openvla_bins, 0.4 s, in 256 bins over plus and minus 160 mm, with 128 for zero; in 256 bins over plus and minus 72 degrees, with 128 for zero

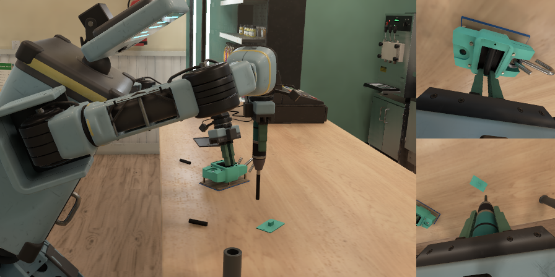R 138 16 1235, 1 97 26, 9 26 -96, 36. L 75 81 1629, 19 98 4, 73 -16 66, 12. Base. Camera 578, 2 -97 -26

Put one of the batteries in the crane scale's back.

128 128 128 128 128 128 0 128 128 128 127 128 128 57 128 128 128
